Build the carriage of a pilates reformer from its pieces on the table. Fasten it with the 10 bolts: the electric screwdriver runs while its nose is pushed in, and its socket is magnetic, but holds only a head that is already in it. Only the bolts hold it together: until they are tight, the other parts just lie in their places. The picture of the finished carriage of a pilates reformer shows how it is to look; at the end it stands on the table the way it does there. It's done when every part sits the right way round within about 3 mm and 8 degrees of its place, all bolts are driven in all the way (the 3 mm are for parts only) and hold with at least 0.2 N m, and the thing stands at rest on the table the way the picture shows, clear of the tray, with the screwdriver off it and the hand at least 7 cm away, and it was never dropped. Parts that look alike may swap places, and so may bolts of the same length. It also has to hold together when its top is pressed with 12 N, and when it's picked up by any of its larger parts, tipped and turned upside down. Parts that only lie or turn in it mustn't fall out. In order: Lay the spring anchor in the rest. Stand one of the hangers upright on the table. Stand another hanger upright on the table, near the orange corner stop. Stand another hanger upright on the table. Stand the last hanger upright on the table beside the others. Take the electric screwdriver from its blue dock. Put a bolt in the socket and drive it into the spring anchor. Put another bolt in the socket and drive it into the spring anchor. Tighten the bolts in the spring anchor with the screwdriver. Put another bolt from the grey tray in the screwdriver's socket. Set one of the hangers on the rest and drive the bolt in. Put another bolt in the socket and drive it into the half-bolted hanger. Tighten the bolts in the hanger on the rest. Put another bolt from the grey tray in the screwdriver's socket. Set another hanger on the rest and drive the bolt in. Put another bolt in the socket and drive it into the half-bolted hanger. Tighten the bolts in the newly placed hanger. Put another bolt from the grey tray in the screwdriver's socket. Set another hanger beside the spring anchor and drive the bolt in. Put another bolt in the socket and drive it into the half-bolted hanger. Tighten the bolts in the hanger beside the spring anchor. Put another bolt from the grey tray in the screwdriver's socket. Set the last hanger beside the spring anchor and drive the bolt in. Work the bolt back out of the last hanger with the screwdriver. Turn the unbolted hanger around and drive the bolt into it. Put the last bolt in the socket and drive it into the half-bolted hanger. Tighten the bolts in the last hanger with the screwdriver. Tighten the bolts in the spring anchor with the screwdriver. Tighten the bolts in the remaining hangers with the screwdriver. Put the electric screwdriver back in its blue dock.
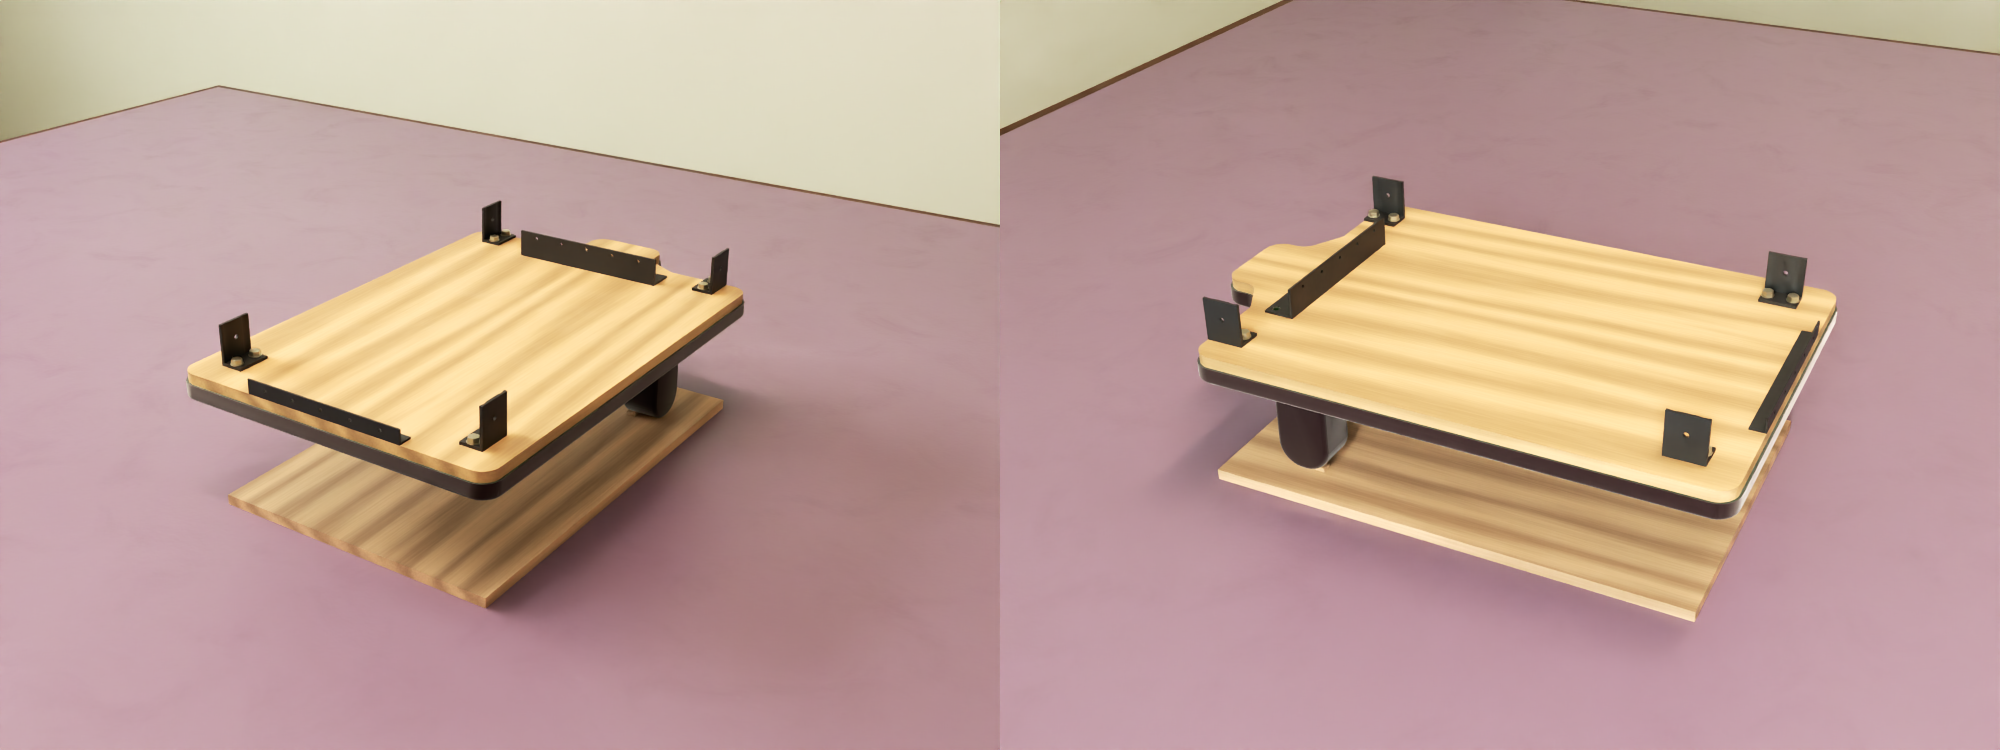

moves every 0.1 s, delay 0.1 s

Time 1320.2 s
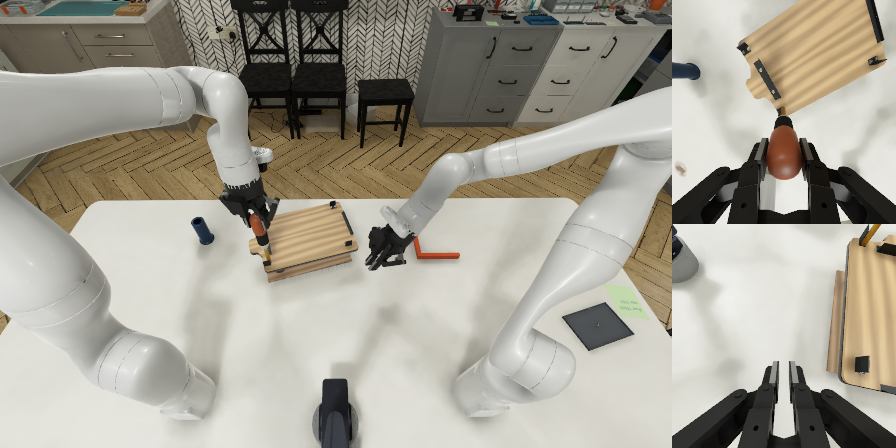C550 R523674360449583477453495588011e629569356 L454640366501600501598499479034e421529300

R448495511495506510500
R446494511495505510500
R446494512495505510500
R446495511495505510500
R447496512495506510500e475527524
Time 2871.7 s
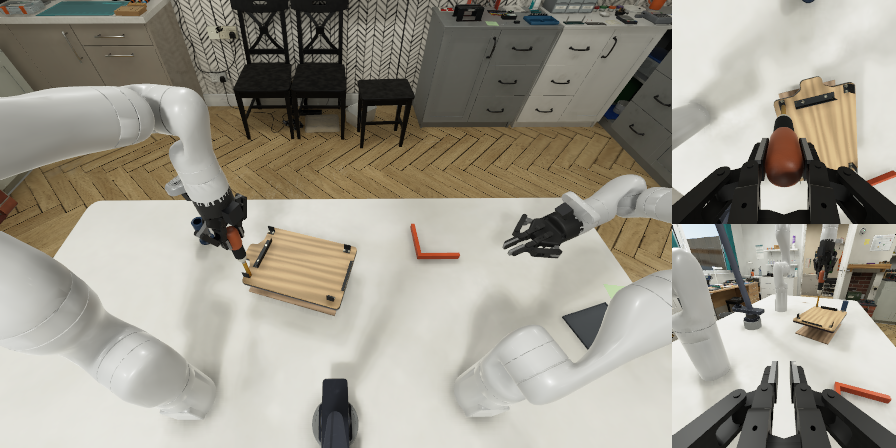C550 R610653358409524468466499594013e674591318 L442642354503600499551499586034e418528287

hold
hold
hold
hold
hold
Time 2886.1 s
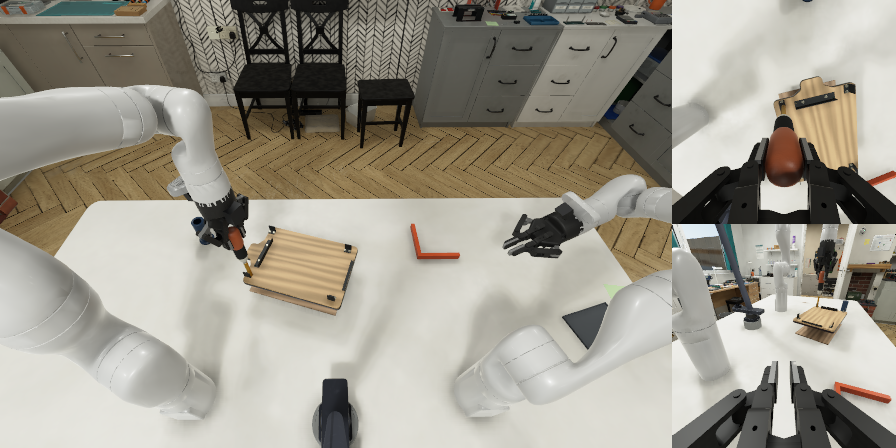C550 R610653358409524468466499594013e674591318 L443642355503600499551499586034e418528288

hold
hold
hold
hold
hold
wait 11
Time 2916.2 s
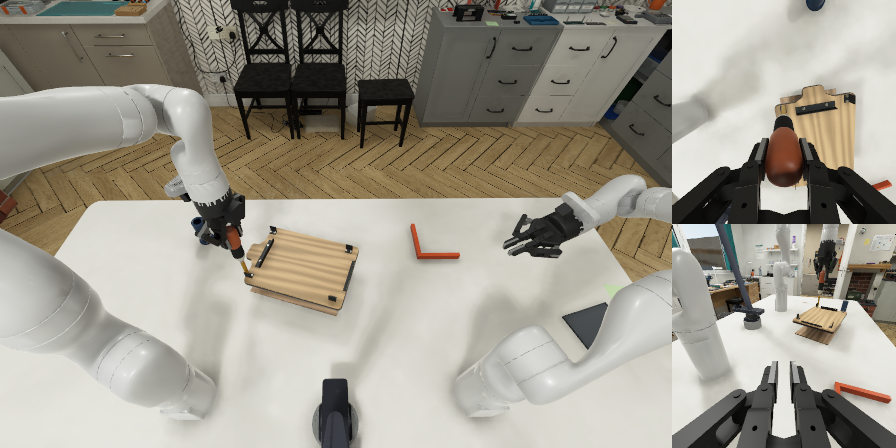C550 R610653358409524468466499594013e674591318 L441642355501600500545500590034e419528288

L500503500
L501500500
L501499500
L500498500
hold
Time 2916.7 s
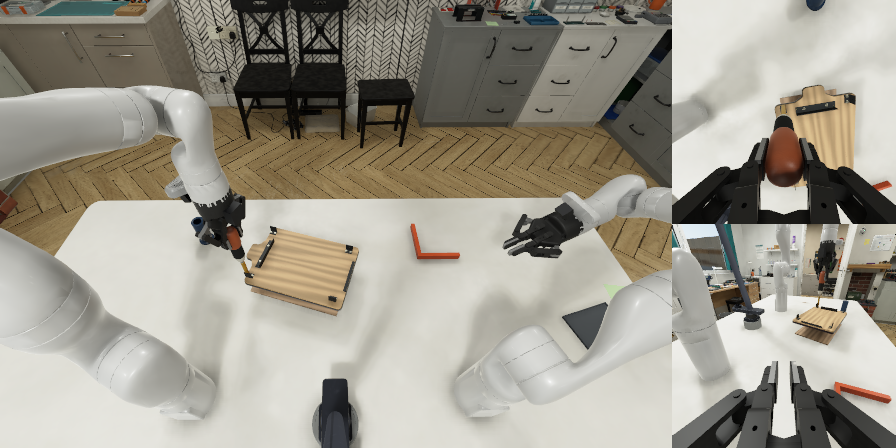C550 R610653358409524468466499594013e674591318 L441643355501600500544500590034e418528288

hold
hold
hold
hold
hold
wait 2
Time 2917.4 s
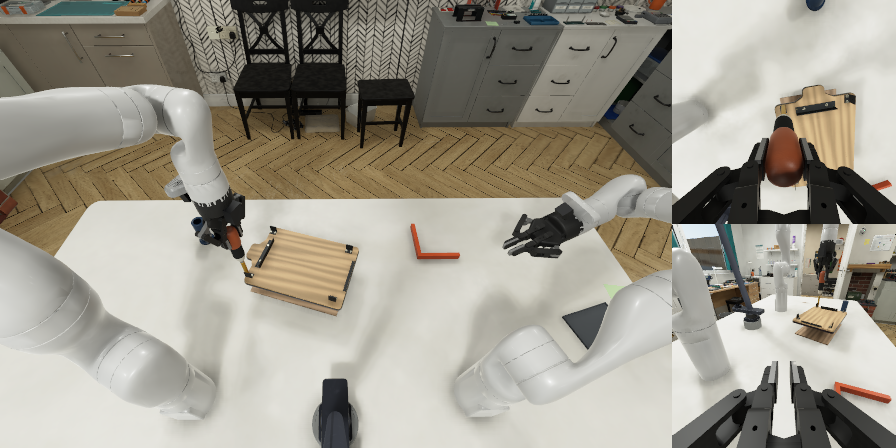C550 R610653358409524468466499594013e674591318 L441642355501600500545500590034e418528288

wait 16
L500502500
L500505500
L500507500
hold
L500502500
L500499499
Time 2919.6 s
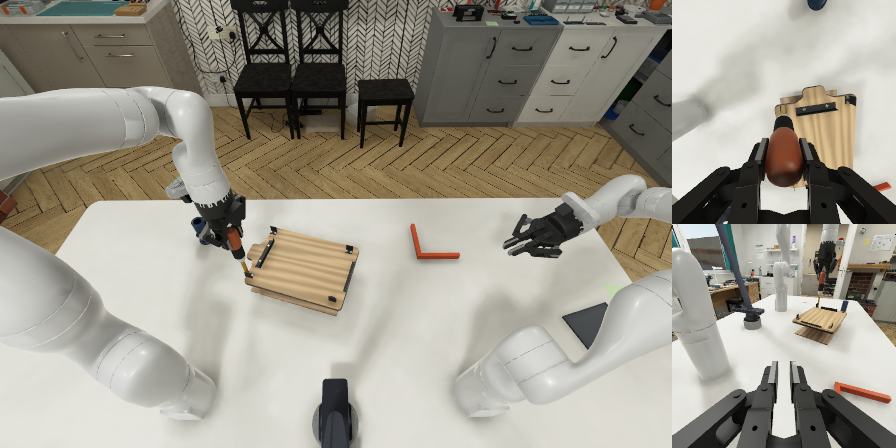C550 R610653358409524468466499594013e674591318 L441643355501600500543500590034e419528289

L499498499
L500497499500500499500
hold
hold
hold
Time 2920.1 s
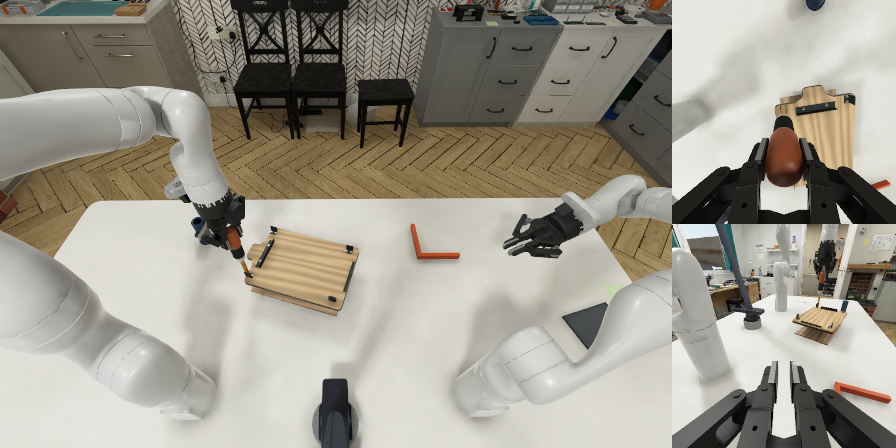C550 R610653358409524468466499594013e674591318 L441642355501600501544499590034e418528287

hold
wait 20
L500503500
L500507500
hold
L501504500
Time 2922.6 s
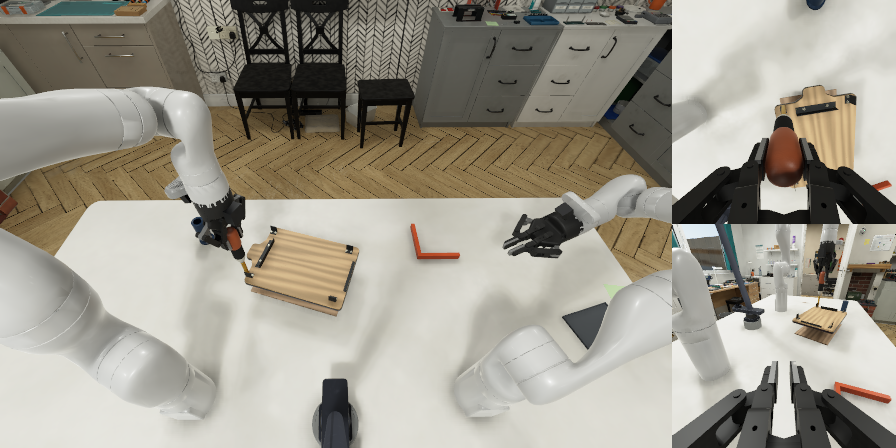C550 R610653358409524468466499594013e674591318 L441643355501600500544499590034e418528288

L500501500
L499498499
L499497500
L500497500
hold
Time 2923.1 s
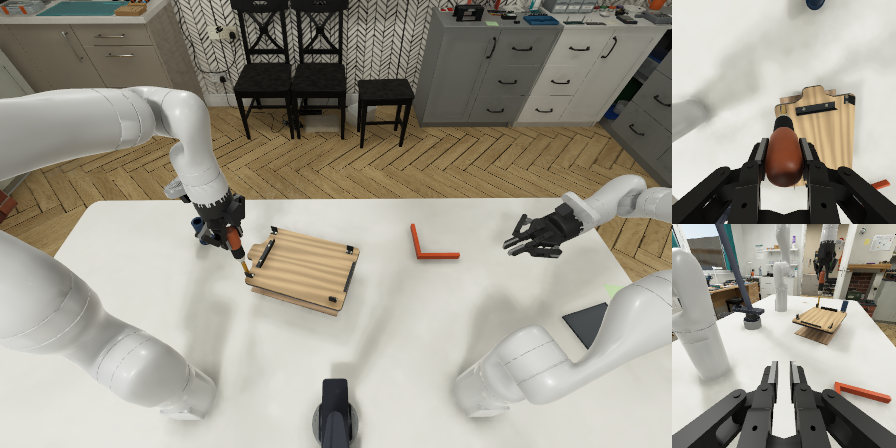C550 R610653358409524468466499594013e674591318 L441643355502600500544499590034e418528287

hold
L500498500
hold
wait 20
L500499500500499500500
L501499500500498500500
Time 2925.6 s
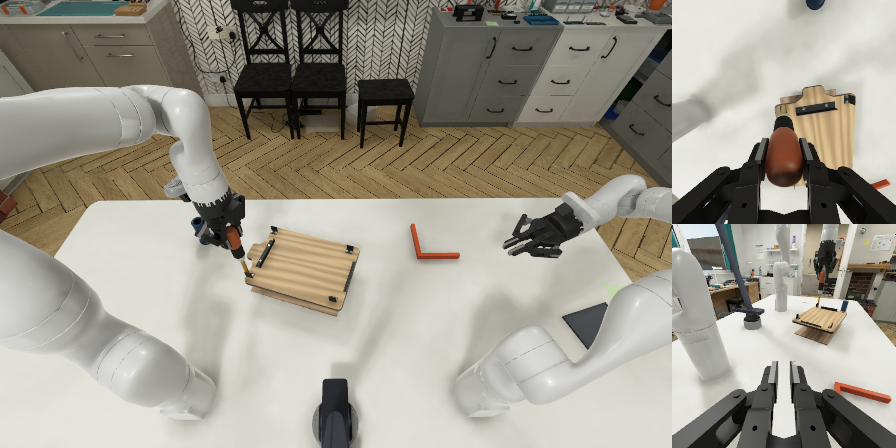C550 R610653358409524468466499594013e674591318 L441642355502600500544499590034e418528288

L501498501500496500500
L500497501500495500500
hold
L499496500500501500500
L500496500501503500500
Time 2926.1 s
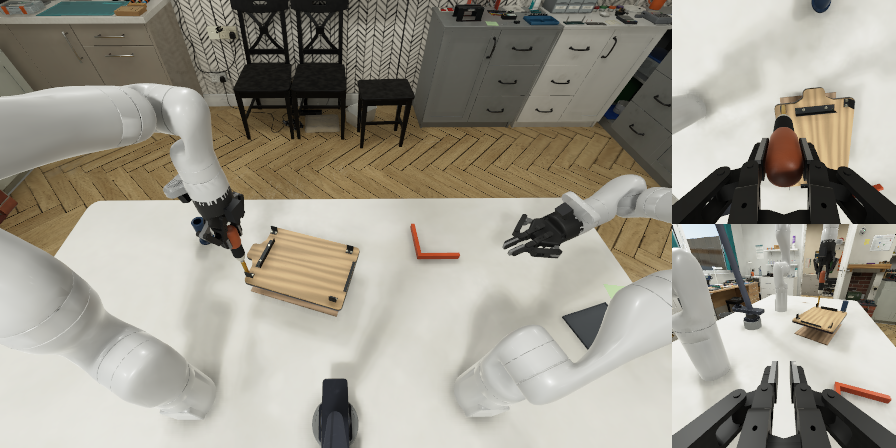C550 R610653358409524468466499594013e674591318 L441642355501600500539500592034e418528288

L500497499500499500500
L500497500500497500500
hold
L500499500500499500500
hold
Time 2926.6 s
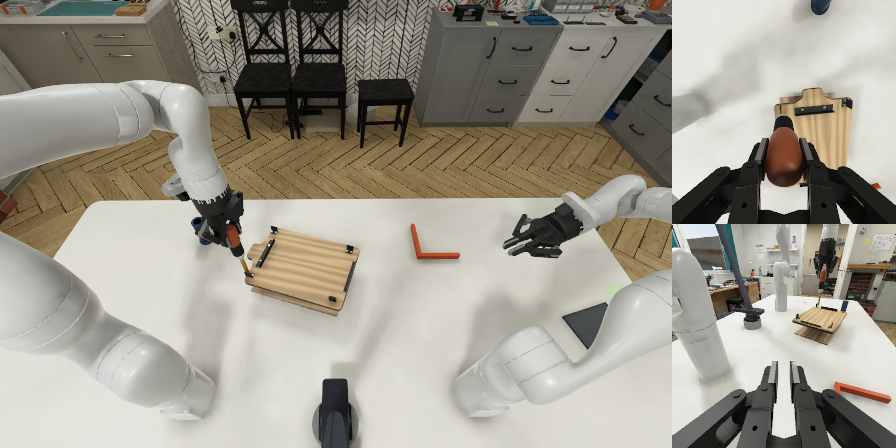C550 R610653358409524468466499594013e674591318 L441641355501600500538499592034e418528287

hold
L500499500
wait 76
L500498500
L500492500
L501485500
L501480500
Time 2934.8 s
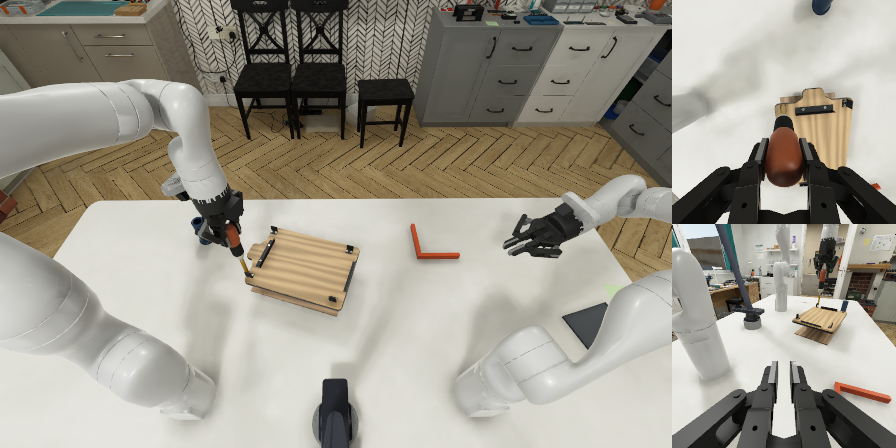C550 R610653358409524468466499594013e674591318 L441640355501600500538499593034e418528287

L502480502
L506481510
L511485518
L514497524
L514508524
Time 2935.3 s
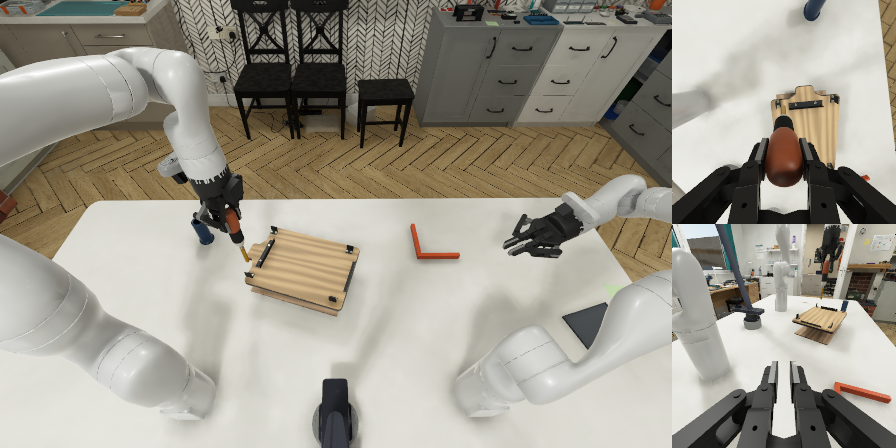C550 R610653358409524468466499594013e674591318 L444630359501600500538499593034e418528287

L508514515
L503512506
L500507500
hold
hold
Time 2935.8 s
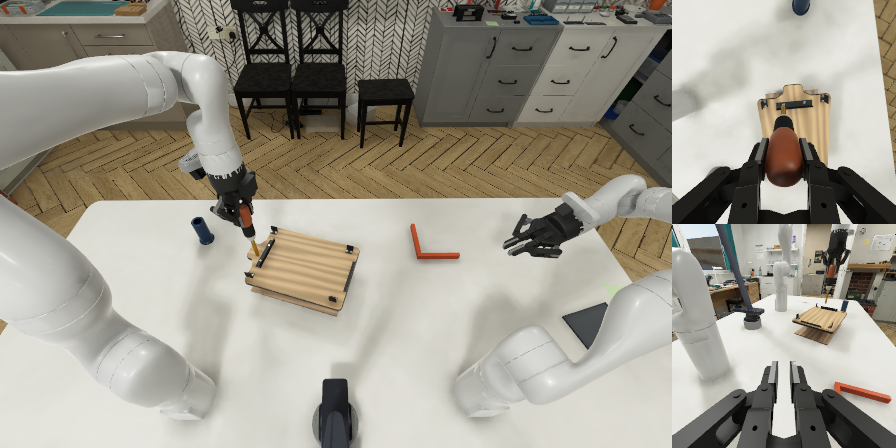C550 R610653358409524468466499594013e674591318 L447635366501600500538499593034e422529296

L500499500
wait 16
L500501500
L500506500e505500501
L501510500
L502511500
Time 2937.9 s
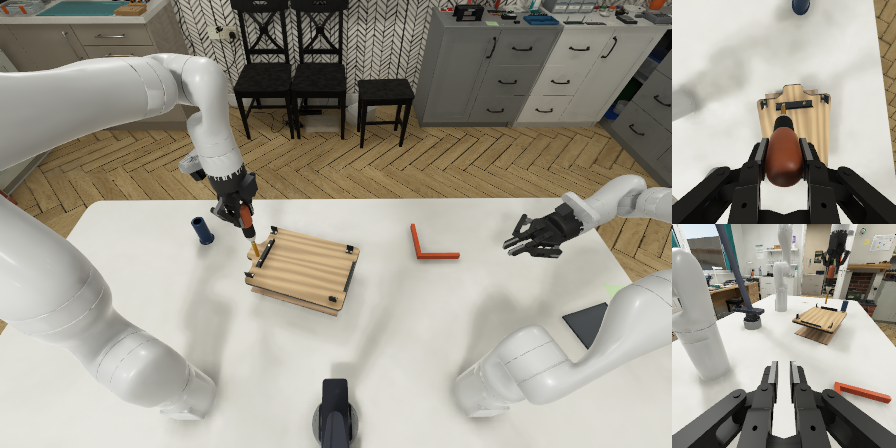C550 R610653358409524468466499594013e674591318 L447636366501600500538499593034e423529296

L502510500
L502508500
L501505500
L500503499
hold
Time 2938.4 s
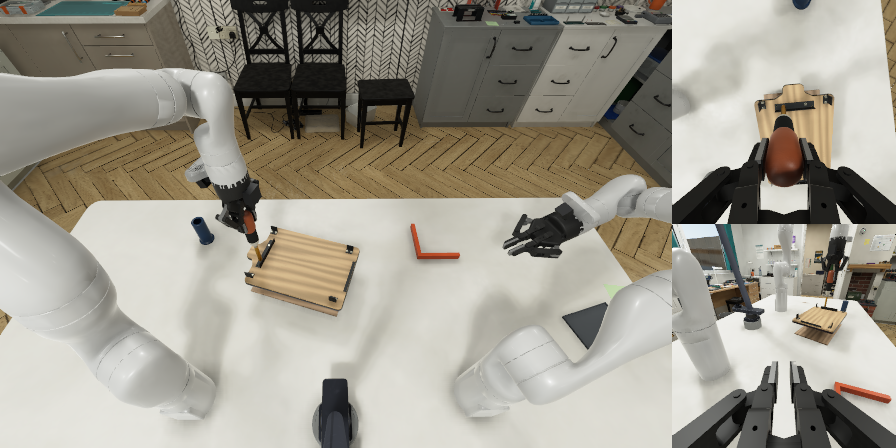C550 R610653358409524468466499594013e674591318 L448641366501600500538499593034e425529298

L500501500
hold
L500501501
hold
hold
hold
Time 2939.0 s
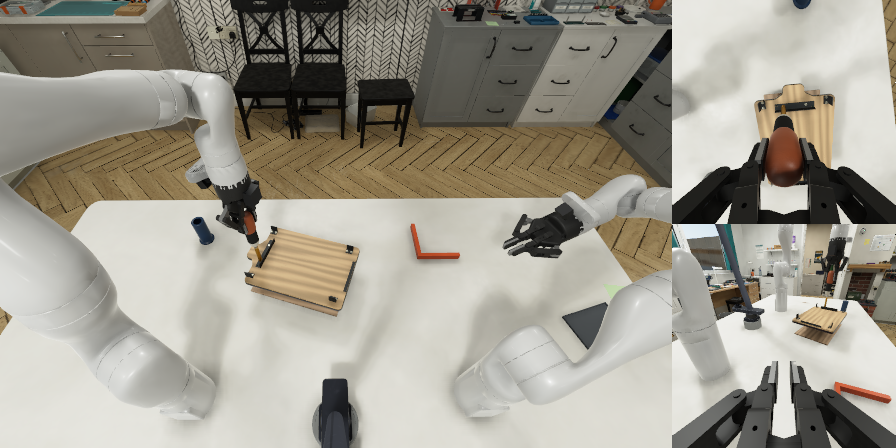C550 R610653358409524468466499594013e674591318 L448642366501600500538500593034e425529298

L500502500
L500503499
L500506499
L500508498
L500507499
L500504500
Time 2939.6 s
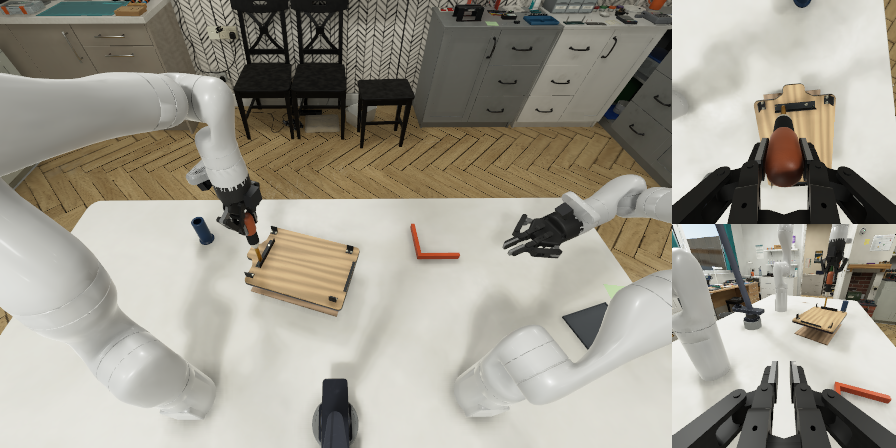C550 R610653358409524468466499594013e674591318 L448643366501600500538499593034e425529298

L500503500
L500501499
L498500501
L500500501
hold
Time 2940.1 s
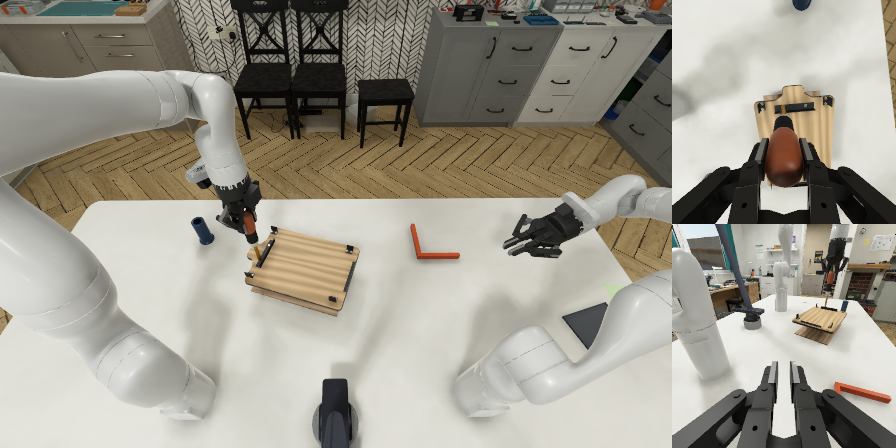C550 R610653358409524468466499594013e674591318 L448642366501600501538499593034e425529298

hold
hold
hold
hold
hold
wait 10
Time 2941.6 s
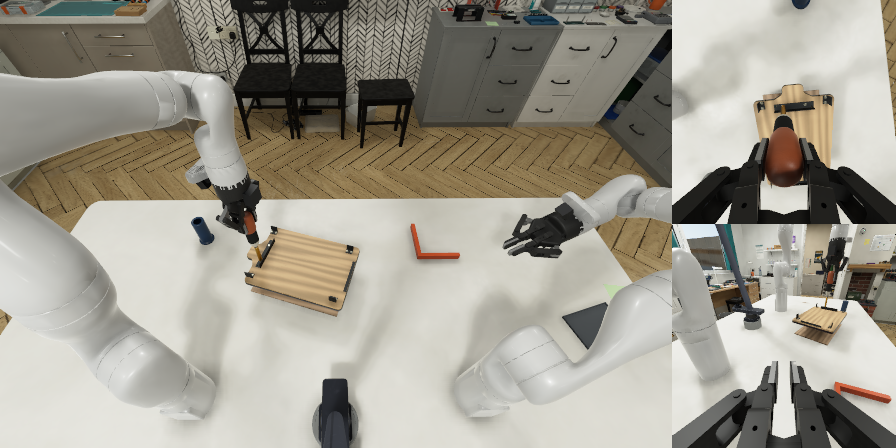C550 R610653358409524468466499594013e674591318 L448642366502600501538499593034e425529298

hold
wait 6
L500504499
L500507500
L500508500
hold
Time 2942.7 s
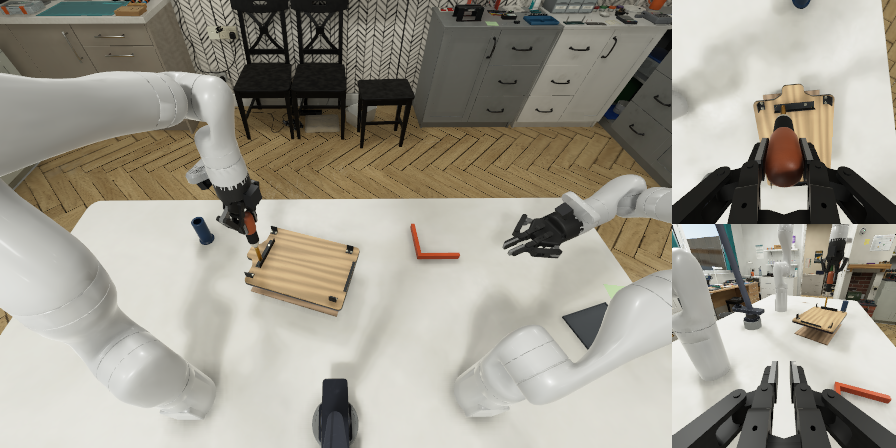C550 R610653358409524468466499594013e674591318 L448643366501600500538499593034e425529298

L499504499
L500501499
L500499499
L500500500
hold
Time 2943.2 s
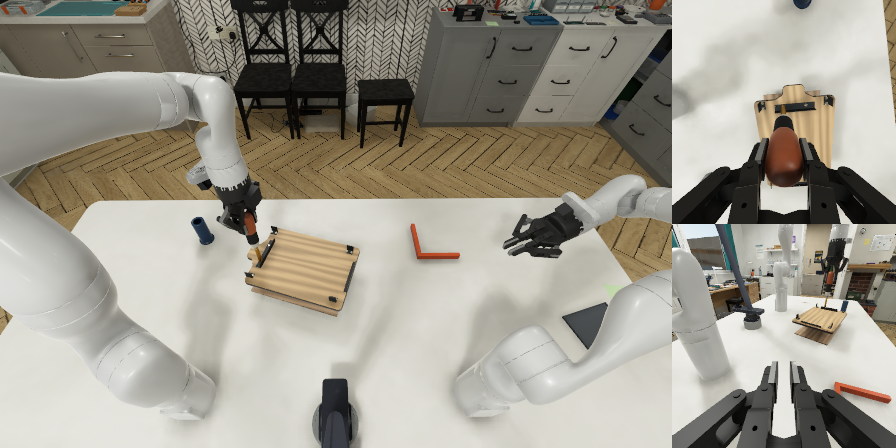C550 R610653358409524468466499594013e674591318 L448643366501600500538499593034e425529298

hold
hold
L500500500
hold
hold
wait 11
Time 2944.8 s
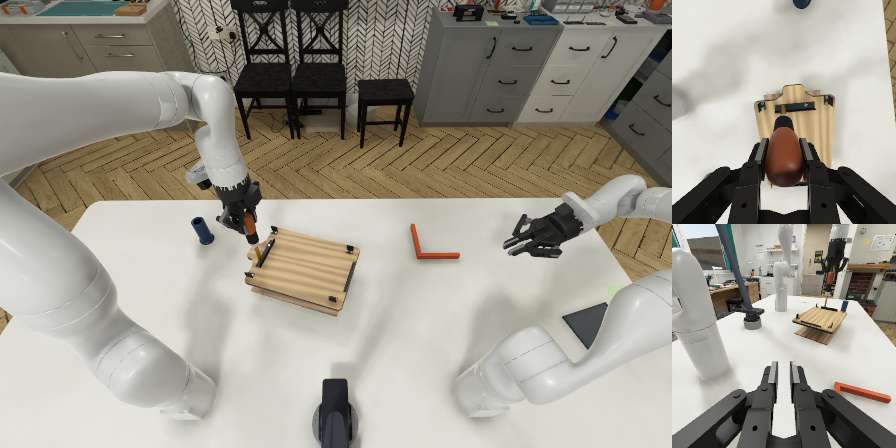C550 R610653358409524468466499594013e674591318 L448642366501600500538499593034e425529298

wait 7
L500503500
L500507500
L500507500
hold
L500502500
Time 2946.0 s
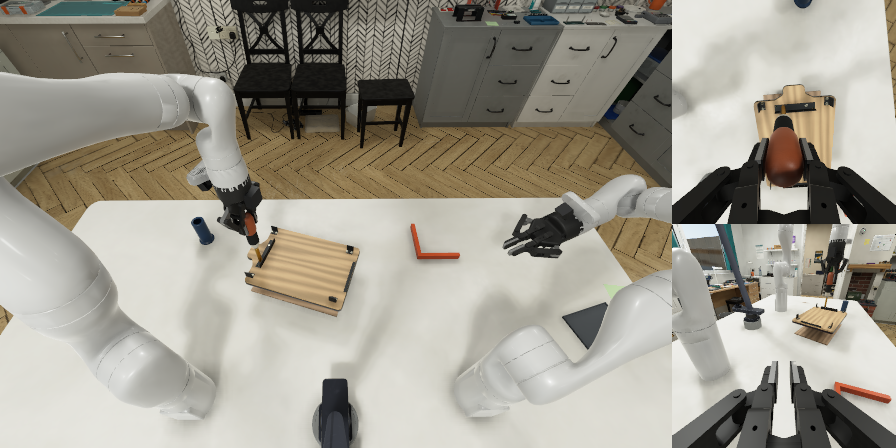C550 R610653358409524468466499594013e674591318 L448643366501600500537500593034e425529299

L500499499
L500498499
L500497500
hold
hold
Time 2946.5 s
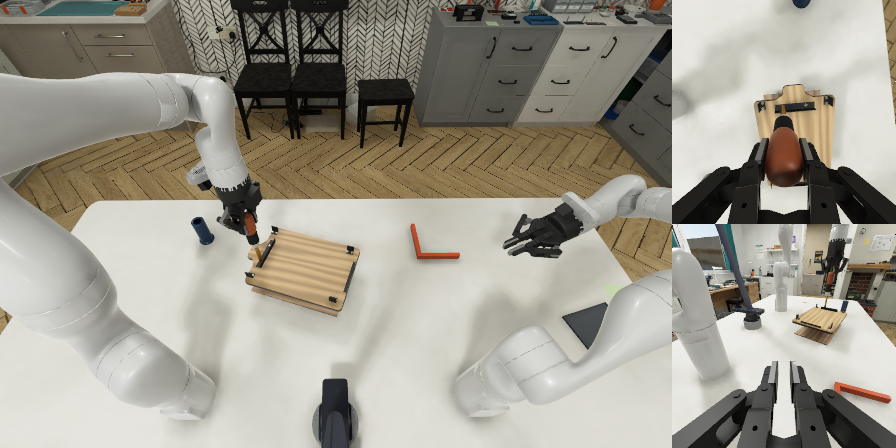C550 R610653358409524468466499594013e674591318 L448643366501600500538499593034e425529298

hold
hold
hold
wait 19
L500500500500499500500
L501500500500497500500
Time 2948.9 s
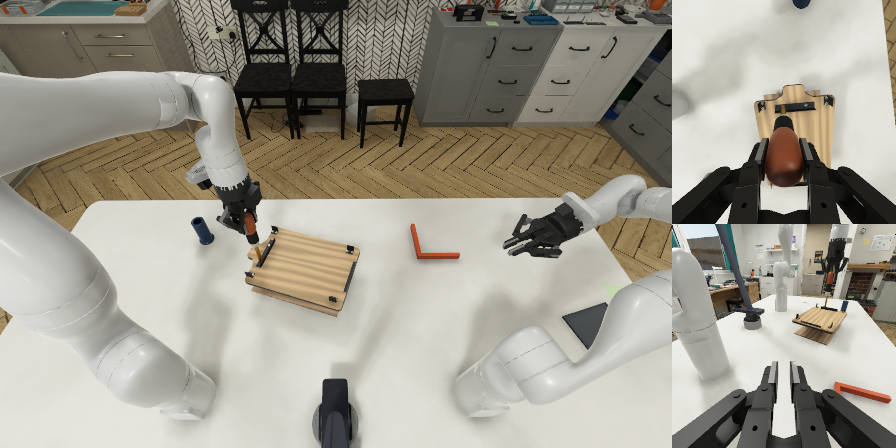C550 R610653358409524468466499594013e674591318 L448642366501600500538499593034e425529298

L501499501500496500500
L501498501500496500500
L500497501
L500496500500502499500
L500495500500502499500
